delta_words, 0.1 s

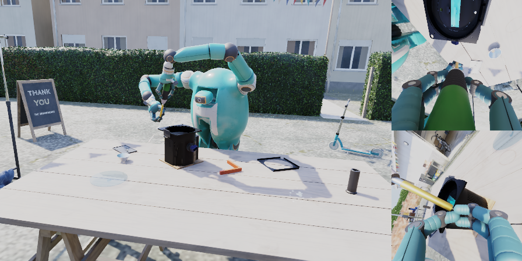R -197 358 1588, 46 43 -78, -65 76 3, 0, tips 0 -4 128, 12 4 130, -12 4 130. L -171 214 1531, -18 92 36, -74 11 -66, 26, tips 0 21 144, 12 -23 146, -12 -22 146. Base. Camera 587, 1 26 97, 100 -3 0

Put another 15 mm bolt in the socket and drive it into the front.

R down 4 away 2t500501499i500499500m500499500 L up 1 tipaway 0 close 15t500481492i500518494m500515495 B500500500
